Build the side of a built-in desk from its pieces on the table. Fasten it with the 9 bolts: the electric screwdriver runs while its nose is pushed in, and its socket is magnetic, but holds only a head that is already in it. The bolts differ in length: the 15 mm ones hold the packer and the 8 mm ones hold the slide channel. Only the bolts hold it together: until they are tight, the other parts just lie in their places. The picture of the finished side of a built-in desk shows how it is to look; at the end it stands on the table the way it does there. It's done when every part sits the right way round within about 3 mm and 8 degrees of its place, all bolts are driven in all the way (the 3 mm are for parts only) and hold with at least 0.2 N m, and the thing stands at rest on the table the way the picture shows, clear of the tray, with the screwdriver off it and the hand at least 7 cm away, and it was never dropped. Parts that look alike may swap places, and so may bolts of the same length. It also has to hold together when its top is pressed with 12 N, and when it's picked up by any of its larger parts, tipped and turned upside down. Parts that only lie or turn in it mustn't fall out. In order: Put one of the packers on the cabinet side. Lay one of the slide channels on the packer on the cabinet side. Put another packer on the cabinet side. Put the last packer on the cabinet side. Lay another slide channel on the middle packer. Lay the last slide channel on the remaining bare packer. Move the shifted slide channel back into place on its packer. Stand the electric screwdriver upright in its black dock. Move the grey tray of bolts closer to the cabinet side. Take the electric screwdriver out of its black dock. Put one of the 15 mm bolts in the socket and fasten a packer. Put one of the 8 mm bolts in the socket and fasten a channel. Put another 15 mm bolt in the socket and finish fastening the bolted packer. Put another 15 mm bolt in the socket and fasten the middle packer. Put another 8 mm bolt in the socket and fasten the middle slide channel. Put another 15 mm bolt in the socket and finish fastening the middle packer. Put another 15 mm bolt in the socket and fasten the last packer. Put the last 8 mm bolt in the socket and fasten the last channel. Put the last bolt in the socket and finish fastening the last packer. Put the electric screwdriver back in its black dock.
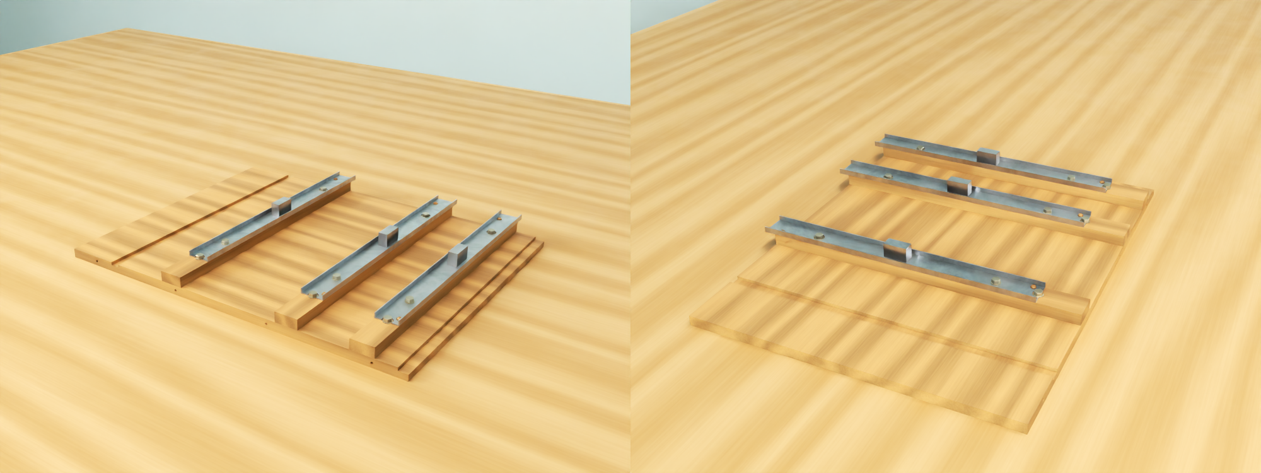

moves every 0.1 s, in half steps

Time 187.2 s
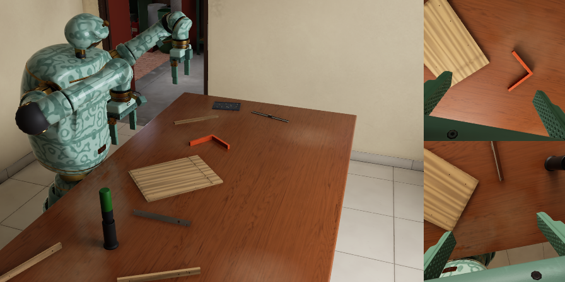C527 R428666582503600500466501406110e376632538 L472656683500600502535498594110e459611752

hold
hold
L498498500
hold
R498498500
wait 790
R498492502e496488502 L498492502e490482502
R498478502e490468506 L496478502e478456502
R496466502e488454508 L496466502e472442500
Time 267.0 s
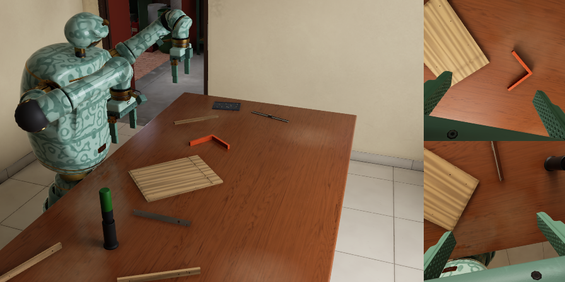C527 R428664582503600500466501406110e376628538 L472654683500600502535498594110e456607753

R498468500e490458508 L498468500e478448498
R500482500 L502482498e486466498
R502498500 L504496498
R502502500 L502502500
